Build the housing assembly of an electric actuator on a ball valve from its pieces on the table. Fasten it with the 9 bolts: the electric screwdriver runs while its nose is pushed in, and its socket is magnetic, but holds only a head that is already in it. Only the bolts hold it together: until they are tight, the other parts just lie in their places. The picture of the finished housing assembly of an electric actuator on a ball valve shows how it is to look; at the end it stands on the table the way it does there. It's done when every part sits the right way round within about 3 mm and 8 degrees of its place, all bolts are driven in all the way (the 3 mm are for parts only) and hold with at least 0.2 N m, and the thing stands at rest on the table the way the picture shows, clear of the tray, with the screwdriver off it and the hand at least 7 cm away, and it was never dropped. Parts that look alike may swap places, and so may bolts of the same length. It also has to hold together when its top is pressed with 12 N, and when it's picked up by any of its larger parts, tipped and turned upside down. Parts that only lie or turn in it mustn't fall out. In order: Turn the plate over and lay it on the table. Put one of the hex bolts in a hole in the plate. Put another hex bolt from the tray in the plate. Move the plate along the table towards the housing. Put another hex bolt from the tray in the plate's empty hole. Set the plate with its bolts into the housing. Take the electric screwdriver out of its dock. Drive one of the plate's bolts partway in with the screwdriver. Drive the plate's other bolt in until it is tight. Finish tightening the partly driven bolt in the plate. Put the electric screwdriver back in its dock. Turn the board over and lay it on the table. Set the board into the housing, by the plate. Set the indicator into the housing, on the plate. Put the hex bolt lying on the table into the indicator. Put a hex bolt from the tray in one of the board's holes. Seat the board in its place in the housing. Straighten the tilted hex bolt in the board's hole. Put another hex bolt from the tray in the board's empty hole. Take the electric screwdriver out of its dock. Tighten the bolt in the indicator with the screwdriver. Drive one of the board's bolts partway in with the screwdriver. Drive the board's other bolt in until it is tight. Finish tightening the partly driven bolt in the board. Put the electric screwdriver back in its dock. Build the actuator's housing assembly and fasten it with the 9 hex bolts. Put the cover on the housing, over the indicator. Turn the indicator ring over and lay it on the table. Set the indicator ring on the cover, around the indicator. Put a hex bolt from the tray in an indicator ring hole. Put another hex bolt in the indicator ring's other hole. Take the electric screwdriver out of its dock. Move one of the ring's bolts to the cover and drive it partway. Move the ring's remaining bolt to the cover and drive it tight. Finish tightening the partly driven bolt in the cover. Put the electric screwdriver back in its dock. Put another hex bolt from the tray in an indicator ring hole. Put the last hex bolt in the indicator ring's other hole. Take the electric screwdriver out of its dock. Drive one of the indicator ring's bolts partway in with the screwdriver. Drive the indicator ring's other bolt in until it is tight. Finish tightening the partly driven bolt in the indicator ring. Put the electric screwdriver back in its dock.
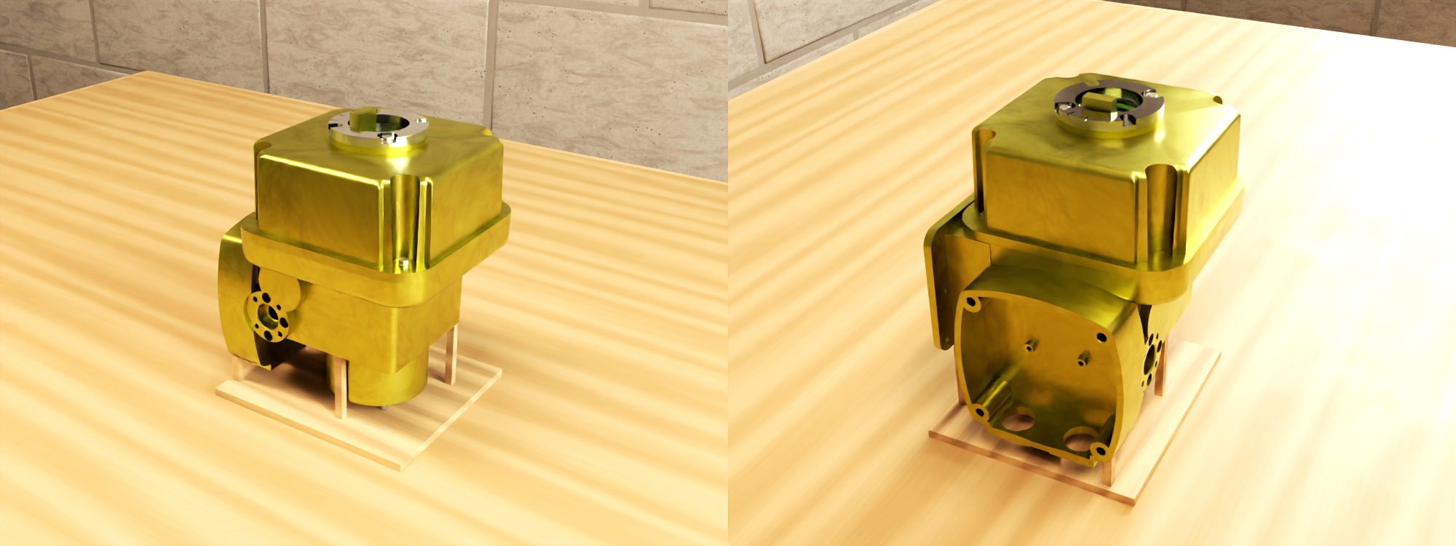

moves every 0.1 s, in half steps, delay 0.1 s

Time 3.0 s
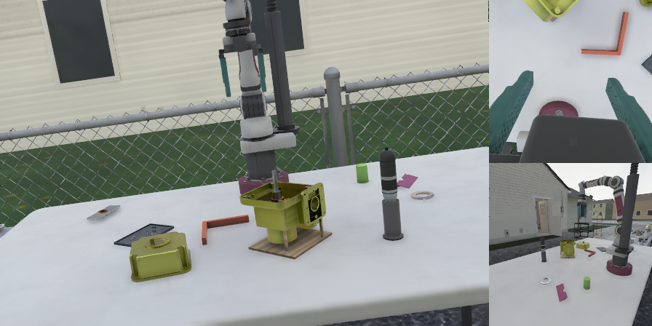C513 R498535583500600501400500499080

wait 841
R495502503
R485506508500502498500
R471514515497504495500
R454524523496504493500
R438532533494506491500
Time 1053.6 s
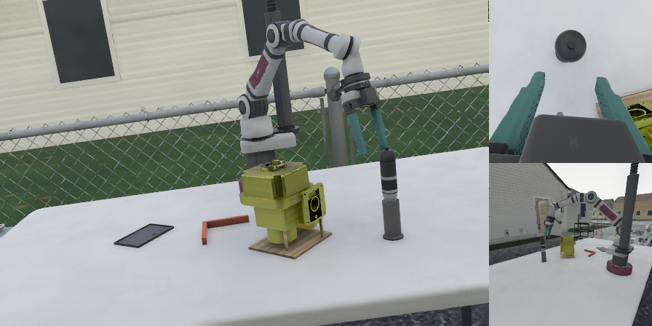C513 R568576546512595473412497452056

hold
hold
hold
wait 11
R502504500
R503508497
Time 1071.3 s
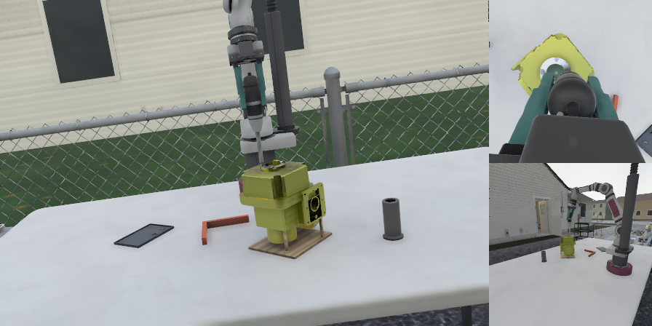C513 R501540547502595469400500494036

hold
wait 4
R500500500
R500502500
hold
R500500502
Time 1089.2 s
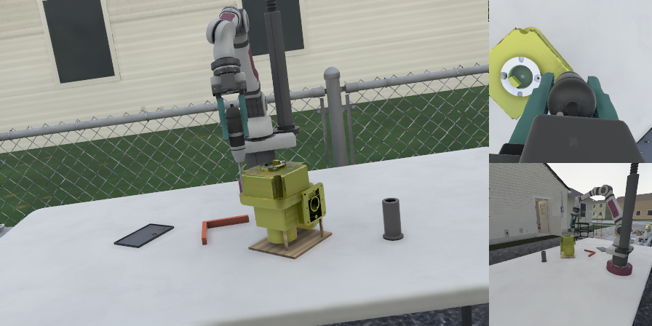C513 R489556545501595470400500495036

hold
hold
hold
hold
hold
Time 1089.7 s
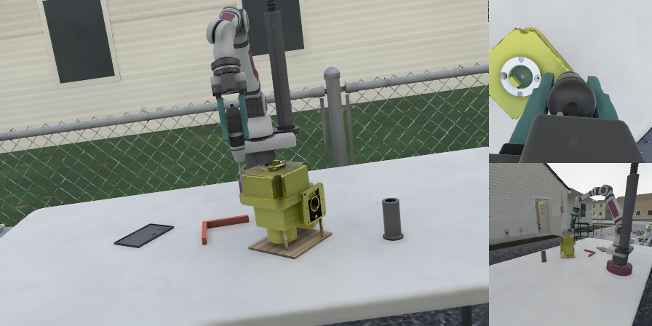C513 R489556545501595470400500495036

hold
hold
hold
hold
hold
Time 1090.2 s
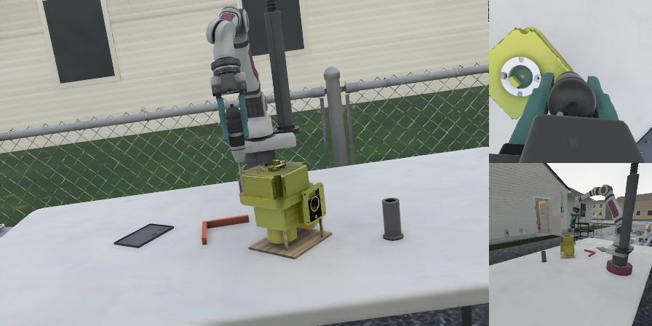C513 R489556545501595470400500495036

hold
hold
hold
hold
hold
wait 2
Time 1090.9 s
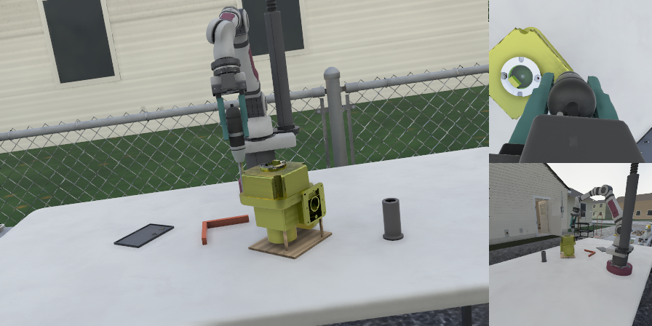C513 R489556545501595470400500495036

hold
hold
hold
hold
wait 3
R500500502
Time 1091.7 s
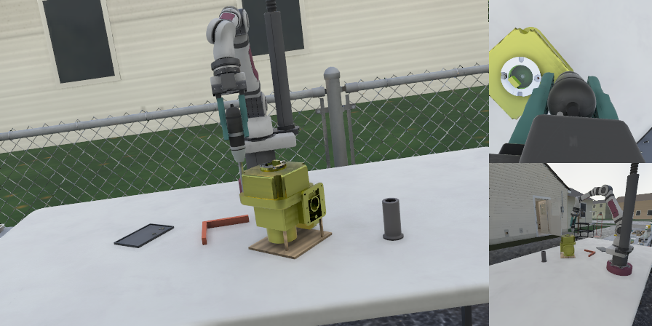C513 R489556545501595470400500495036

R500504502
R500506500
R500508500
hold
R500506500
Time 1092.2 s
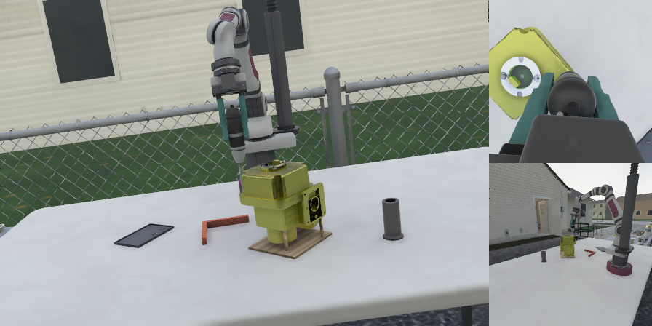C513 R489557545502595469400500495036

R500506500
R500508500
hold
hold
R500508500
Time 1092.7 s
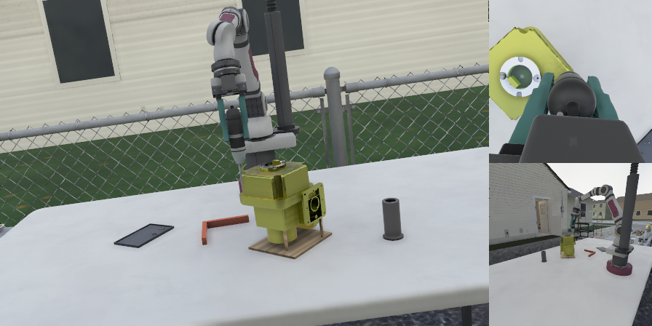C513 R489557545502595469400500495036

hold
hold
hold
R500508500
hold
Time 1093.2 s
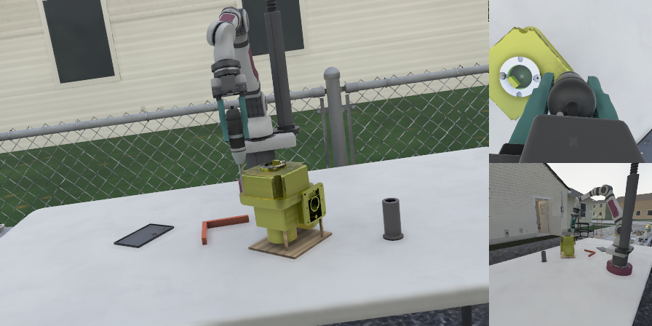C513 R489557545502595469400500495036

hold
hold
hold
hold
hold
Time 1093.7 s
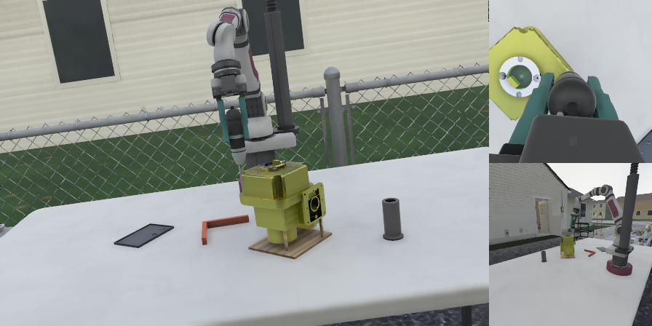C513 R489558545502595469400500495035

R500504500
R500500500
R500494500
R502486500
R500474500
